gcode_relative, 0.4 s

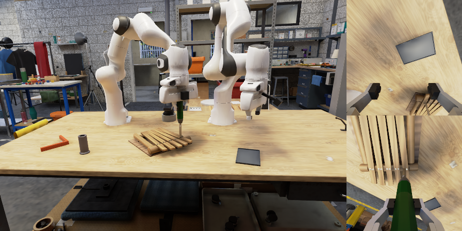R 448 115 197, 0 0 -100, -64 77 0, 29. L 520 439 180, -1 0 -100, 82 -57 0, 80. Camera 1460 197 436, -96 -11 -26, -10 99 -4

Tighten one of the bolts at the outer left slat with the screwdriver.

T1 G91 G1 X-1.7 Y-1.8 Z-2.9 A0.6 B-0.4 C0.0 S0.0
T2 G91 G1 X0.0 Y-0.1 Z0.0
